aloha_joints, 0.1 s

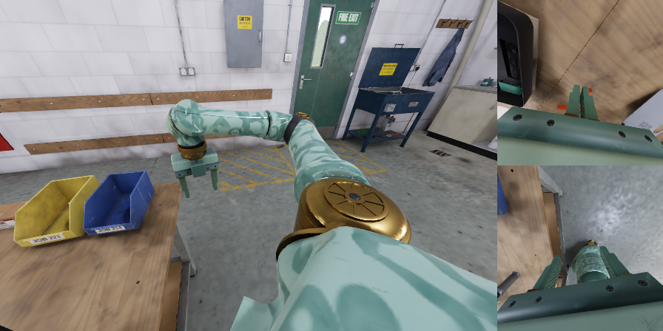R joints 100 75 -78 118 138 -123 -53, 424 -360 223, 0 1 -100, -64 -77 0, 72. L joints 81 74 -76 62 140 -116 -93, 440 568 114, -14 -26 -95, 88 -48 0, 4. Torso joints 262. Base. Head -65 33. Camera 138 -83 556, 35 -75 -55, -90 -43 0
[1.419, 1.296, -1.332, 1.083, 2.437, -2.020, -1.622, 0.04, 1.739, 1.303, -1.366, 2.065, 2.402, -2.154, -0.926, 0.65, 0.262, 0.000, 0.000, 0.000, -1.130, 0.583]

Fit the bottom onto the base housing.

[1.415, 1.297, -1.331, 1.076, 2.438, -2.017, -1.633, 0.06, 1.744, 1.300, -1.368, 2.072, 2.406, -2.158, -0.913, 0.65, 0.262, 0.010, -0.018, -0.045, -1.128, 0.584]
